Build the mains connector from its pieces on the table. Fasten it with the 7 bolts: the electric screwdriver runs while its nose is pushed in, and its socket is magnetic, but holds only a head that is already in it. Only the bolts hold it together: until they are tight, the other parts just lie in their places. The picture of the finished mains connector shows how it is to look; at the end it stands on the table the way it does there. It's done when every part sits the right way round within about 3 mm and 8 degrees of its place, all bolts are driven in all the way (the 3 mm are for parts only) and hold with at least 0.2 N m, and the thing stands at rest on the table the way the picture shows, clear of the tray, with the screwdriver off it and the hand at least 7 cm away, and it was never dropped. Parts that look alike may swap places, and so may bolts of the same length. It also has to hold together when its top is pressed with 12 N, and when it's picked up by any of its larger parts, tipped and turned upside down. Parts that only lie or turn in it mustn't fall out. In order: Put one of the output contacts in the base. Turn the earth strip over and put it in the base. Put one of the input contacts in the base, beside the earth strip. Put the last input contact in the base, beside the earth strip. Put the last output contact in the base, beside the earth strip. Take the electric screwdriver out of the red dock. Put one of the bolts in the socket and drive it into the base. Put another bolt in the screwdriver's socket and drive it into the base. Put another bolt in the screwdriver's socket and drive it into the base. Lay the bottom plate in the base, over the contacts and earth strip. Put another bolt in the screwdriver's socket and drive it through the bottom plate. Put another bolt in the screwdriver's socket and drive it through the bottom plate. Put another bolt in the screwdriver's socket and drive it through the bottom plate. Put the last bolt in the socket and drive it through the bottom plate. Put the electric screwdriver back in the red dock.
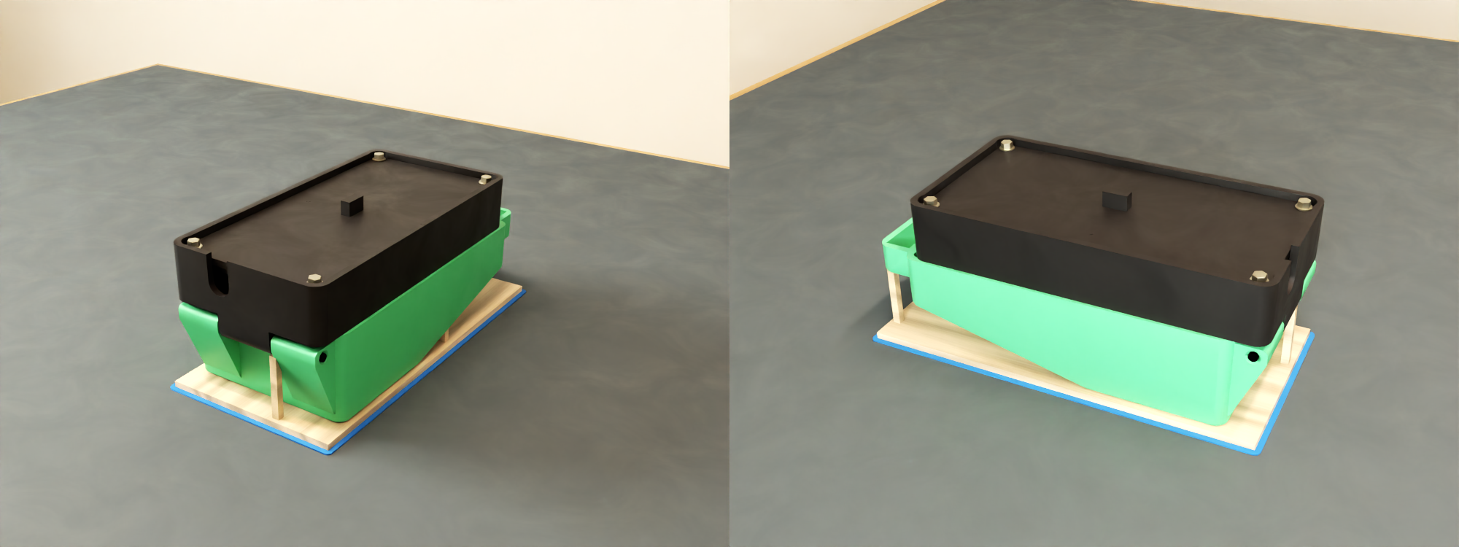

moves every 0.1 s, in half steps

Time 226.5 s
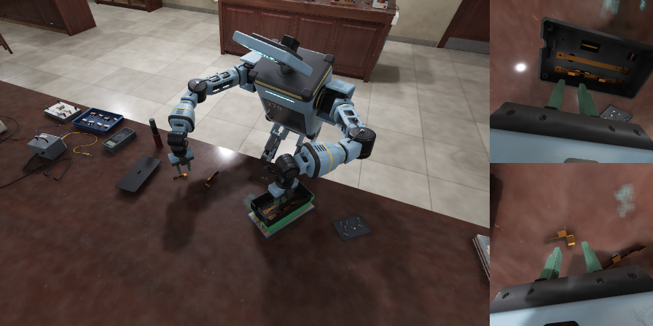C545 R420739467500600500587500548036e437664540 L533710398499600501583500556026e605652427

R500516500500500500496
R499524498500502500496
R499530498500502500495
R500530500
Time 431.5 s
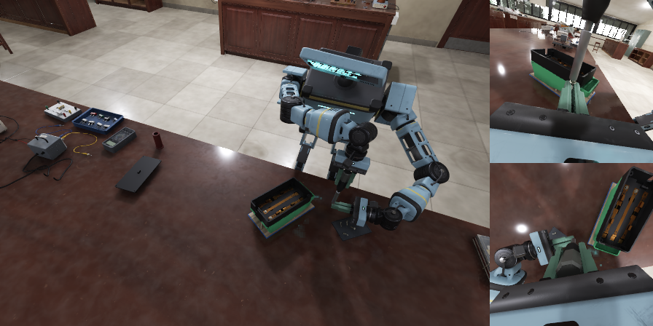C545 R589681399491598481409500541029e545643467 L589715401409513539539500592003e698698428

hold
hold
hold
L500498500501500502500
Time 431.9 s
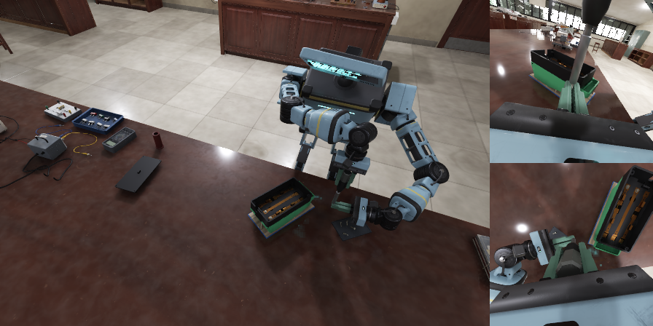C545 R589681399492598481409500541029e545643467 L589715401409512539539500592004e698698428

R500506500
hold
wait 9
R500504500
R500500500 L501496502501500502515
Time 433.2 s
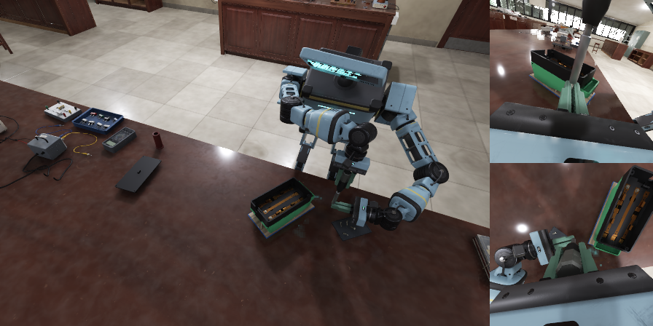C545 R589681399492598481409500541029e545643467 L589715401409512539539500592003e698698428

R500498500 L501496502501500502512
R502498499 L500498500
hold
hold
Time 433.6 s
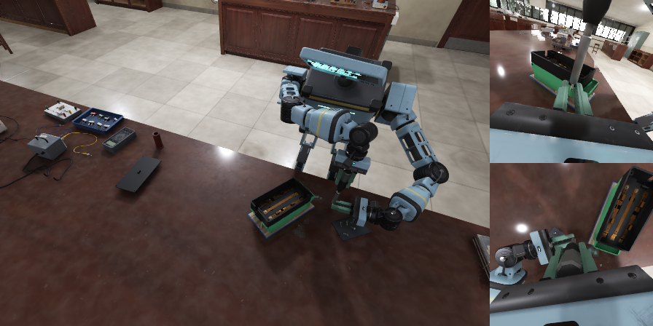C545 R589681399491598481409500541029e546643467 L589714400409511539539500592016e698698428

hold
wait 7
R500498500
hold
hold
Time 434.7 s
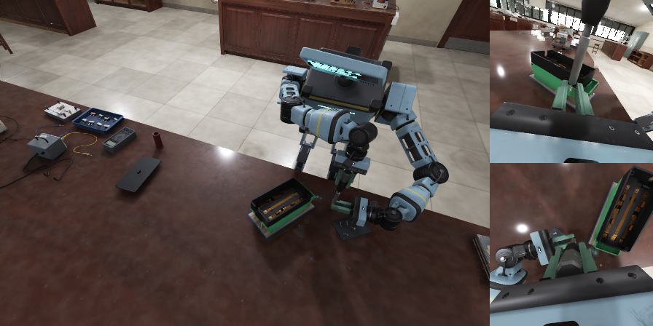C545 R589681399492598481409500541029e545643467 L589714401409511539539500592015e698698428

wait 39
R500496500 L504500500
R500490500 L512500497e508490499
R499480503 L528496490499500498500
R497472503 L545492483497500497500
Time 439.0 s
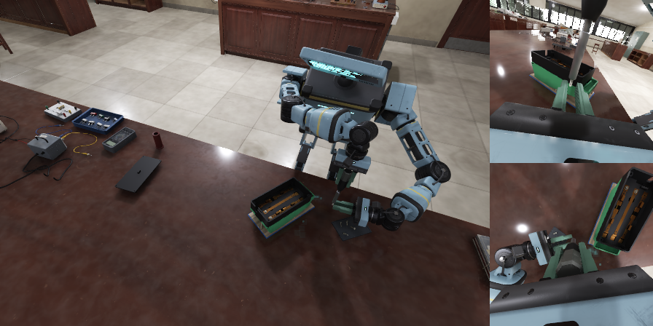C545 R589679399492598481409500541029e546642467 L592714400409512539539500592015e700696428

R482472503 L553492486489502489500
R460476504500498500500 L552488494481502480500
R435488506 L545484505474504470500
R417500509500496500500 L541486515469506461500
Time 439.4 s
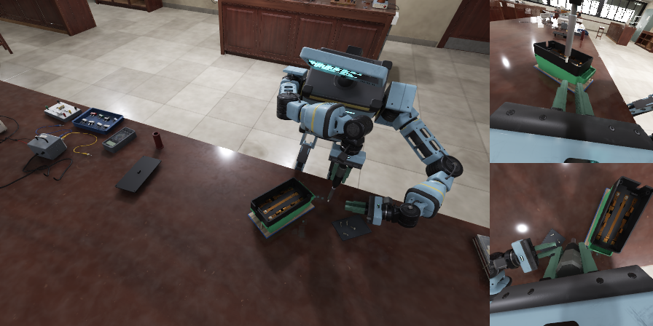C545 R581675400492598481408500540029e539640469 L603712398412529538541506591015e709688428

R406506509500494500500 L539484521464508456500
R402506509502494499500 L539484521464510455500
R400508509502496499500 L543482519464512455500
R398512510500496500500 L545480520463516453500
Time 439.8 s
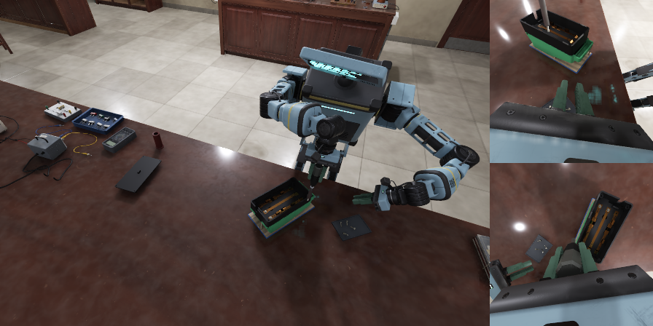C545 R560677402493598481407501536029e522642474 L612708402430565530551516585015e715673427

R396512511500496500500 L545480518465516452500
R395510509500494500500 L544480516469516452500e492446490
R397508508500494500500 L546480516471518451500
R399508508501496502500 L544478516473518451500
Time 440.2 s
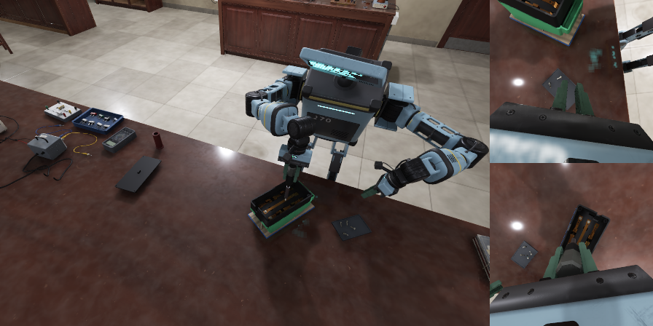C545 R537679404494598480405501532029e508646482 L622704406461591517566515573015e714662426

R404508510501496502500 L544476516475520452500
R413510510500496500500 L544476516476520454500
R430516508500496500500 L534480514482516462500
R450526506 L524486510489510474500
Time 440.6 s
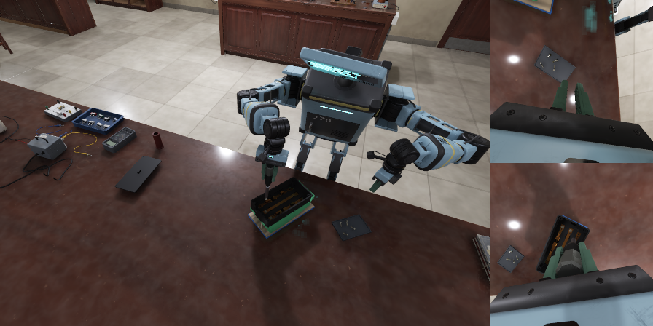C545 R518682406494598480404500529029e500648488 L630699409494600502578504562015e708655424

R474536505 L513492505496506486500
R490540502500500500500
R499532503
R501524502
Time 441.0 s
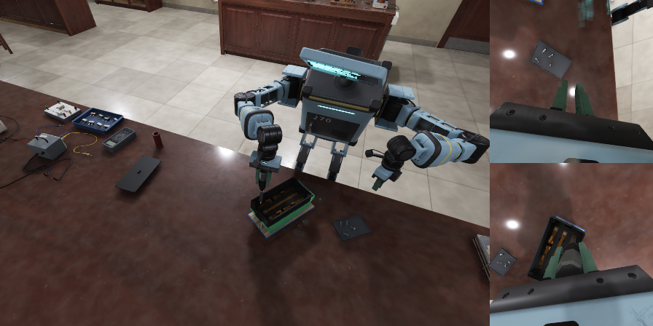C545 R514690407494598481404500529029e497653490 L632698409500600500580500560015e707653423

R501510502
hold
R500498500
hold
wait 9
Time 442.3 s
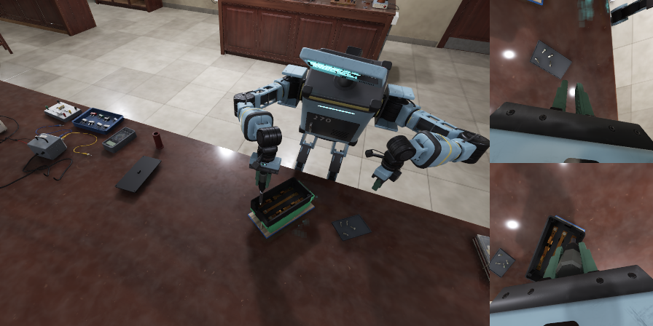C545 R514692407494598480404500529029e497654490 L632698409500600500580500560015e707653423

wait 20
R500502500
R502508499
R503510501
R501510502
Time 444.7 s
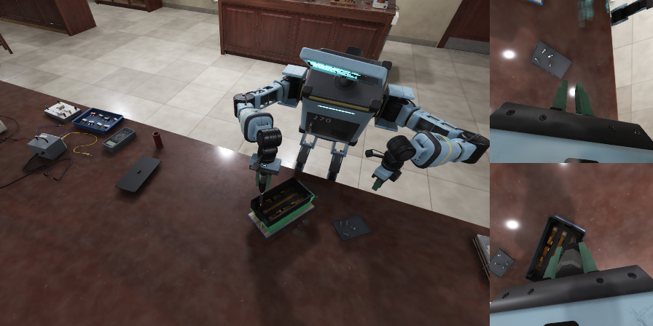C545 R515693407494598480404500529029e497654490 L632698409500600500580500560015e707653423

R498508501 L500500500
R500506500
R500504500
hold
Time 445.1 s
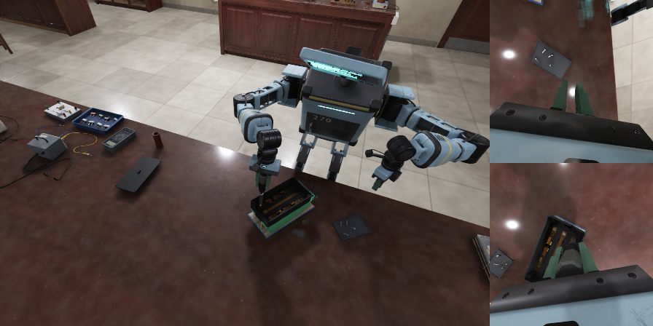C545 R515695407494598480404500529029e496655490 L632698409500600500580500560015e707653423

hold
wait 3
R499504498
R501504497
hold
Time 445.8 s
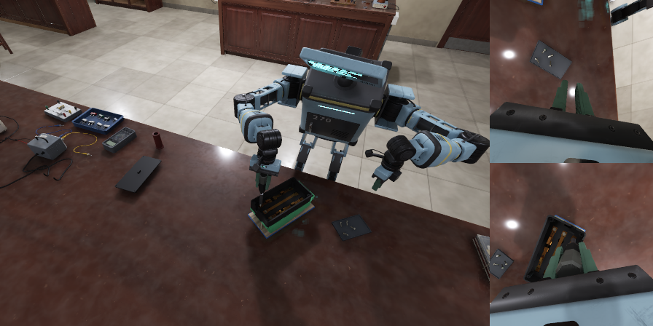C545 R515695407494598481404500529029e497655490 L632698409500600500580500560015e707654423

R502502499
hold
R501502502
R499504503
R498502501
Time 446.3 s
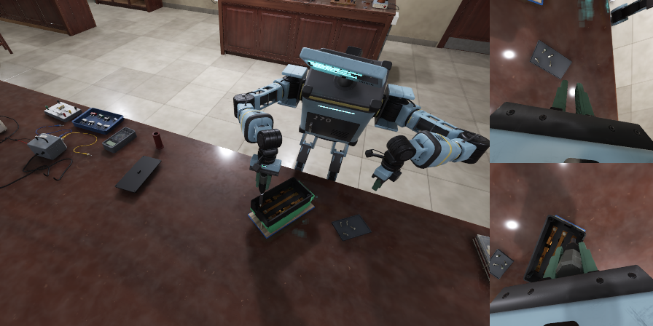C545 R515695407494598480404500529029e496655491 L632698409500600500580500560015e707654423

R497502499
R498504496
hold
R503502497
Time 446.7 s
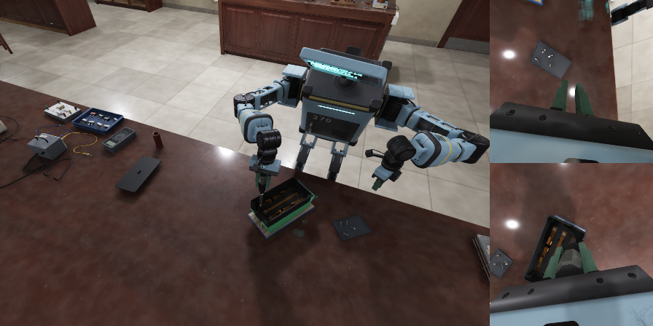C545 R515695407495598481404500529029e497655490 L632698409500600500580500560015e707653423

R504502498
R503502501
R502502504
R500498504
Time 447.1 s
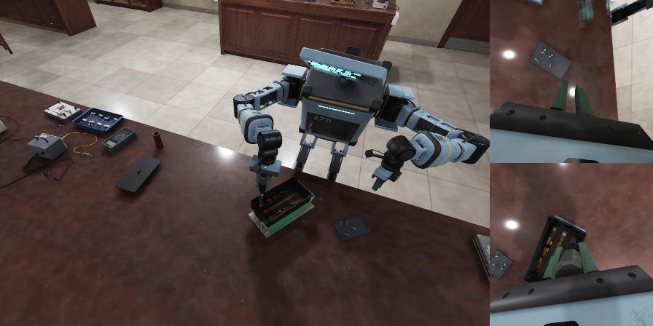C545 R515695407494598480404500529029e496655490 L632698409500600501580500560015e707654423

R498500501
R499500498
hold
hold
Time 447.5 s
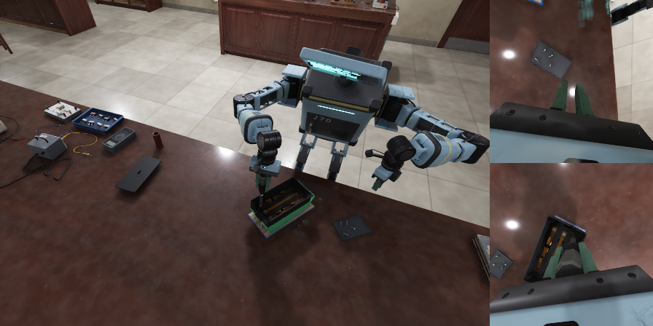C545 R515696407494598480404500529029e496655490 L632698409500600500580500560015e707653423

hold
hold
R500500500
R500506500
R500512500
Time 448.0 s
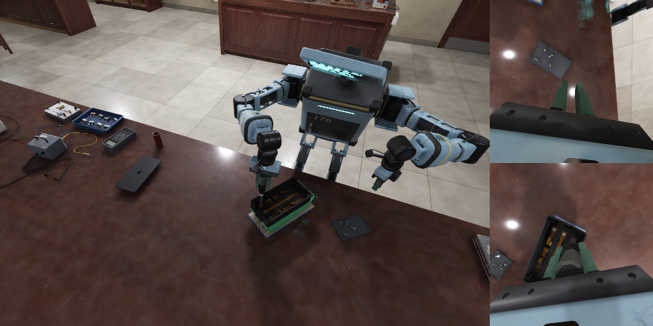C545 R515696407494598480404500529029e496656490 L632698409500600500580500560015e707653423

R500512500
R501512502
R501516502
R500514500
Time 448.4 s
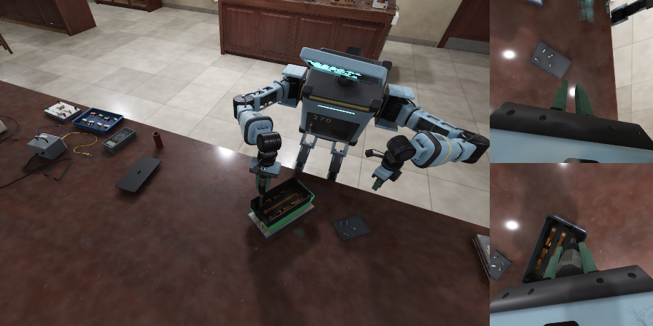C545 R515698407494598480404500529029e496657491 L632698409500600500580500560015e707653423

R500512500
hold
hold
hold
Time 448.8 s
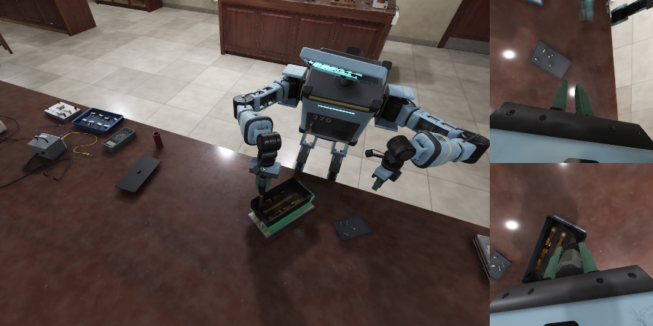C545 R515698407494598480404500529029e496657491 L632698409500600500580500560015e707654423

Re501522497
R500512500
R500514500
hold
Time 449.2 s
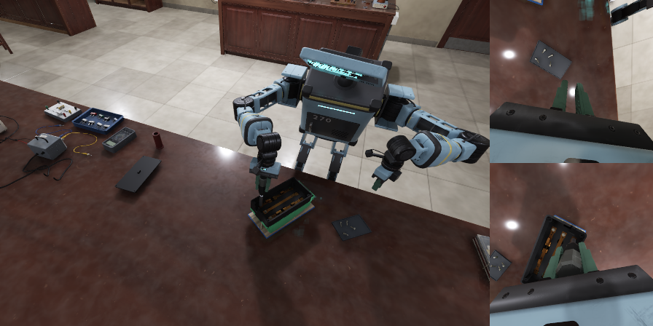C545 R515699407494598480404500529029e496659490 L632698409500600500580500560015e707653423

R500512500
R500514500
hold
hold
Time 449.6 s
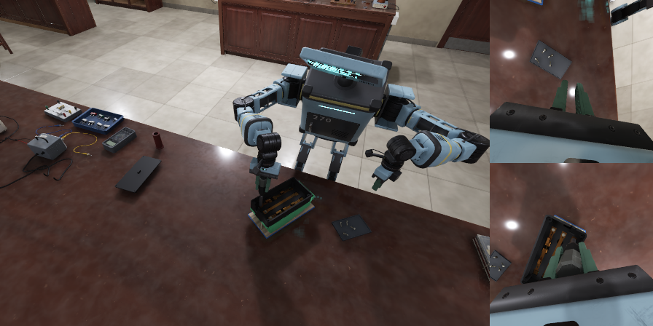C545 R515699407494598480404500529029e496659490 L632698409500600500580500560015e707653423

hold
R500512500
R500514500
hold
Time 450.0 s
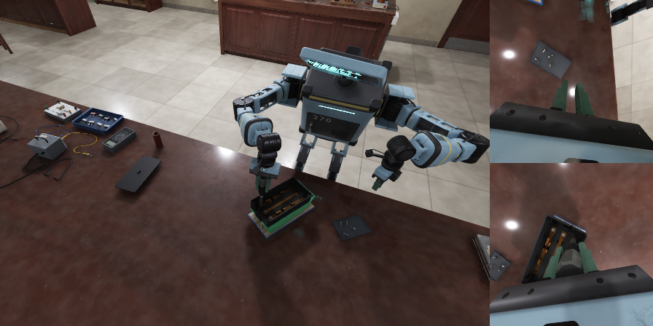C545 R515699407494598480404500529029e496659490 L632698409500600500580500560015e707653423

hold
hold
R500514500
hold
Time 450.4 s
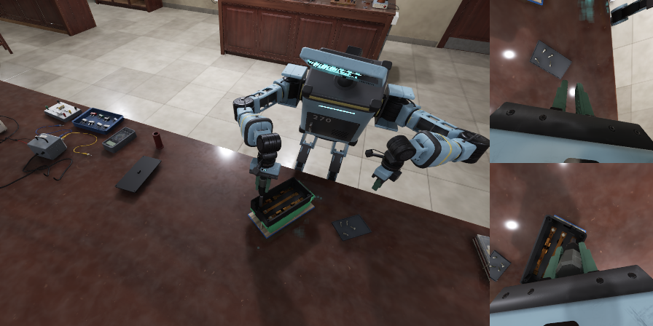C545 R515699407494598480404500529029e496660490 L632698409500600500580500560015e707653423

hold
hold
R500514500
hold
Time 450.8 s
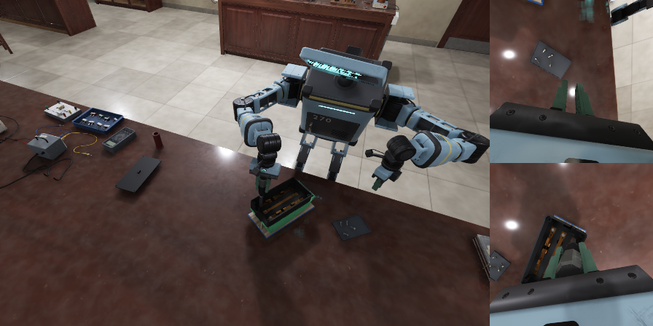C545 R515700407494598480404500529029e496660490 L632698409500600500580500560015e707653423

hold
hold
R500514500
hold
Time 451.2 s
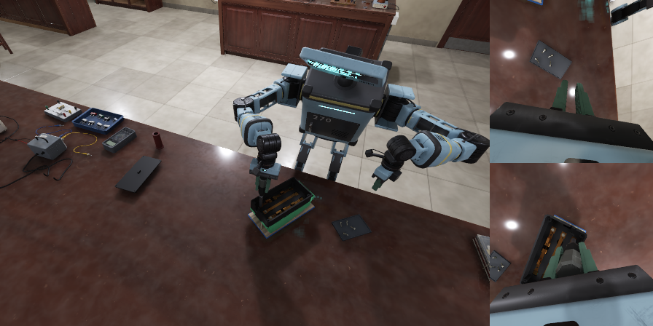C545 R515700407494598480404500529029e496660490 L632698409500600500580500560015e707653423

hold
R500514500
hold
hold
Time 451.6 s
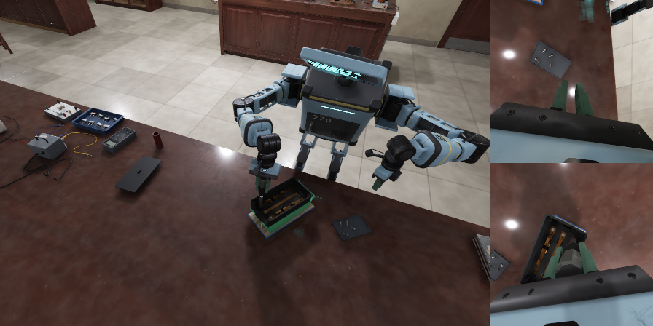C545 R515700407494598480404500529029e496660490 L632698409500600500580500560015e707653423

R500514500
hold
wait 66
R500510500
R500506500
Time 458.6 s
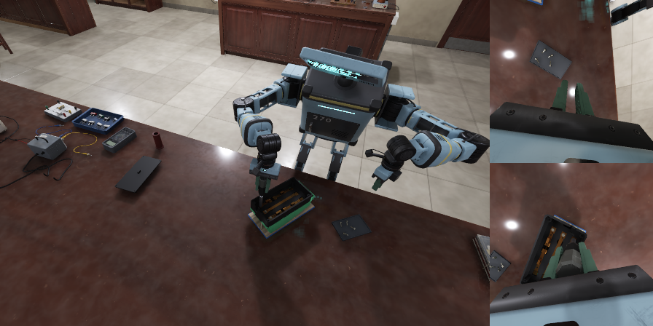C545 R515700407494598480404500529029e496660490 L632698409500600500580500560015e707653423

R500500500
R501490502
R501476502
R501456502
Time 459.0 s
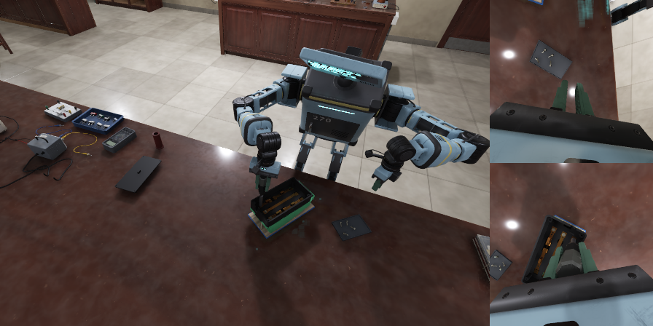C545 R514696407494598480404500529029e496659490 L632698409500600501580500560015e707653423

R503436501
R503434501
R500434500
R498442501
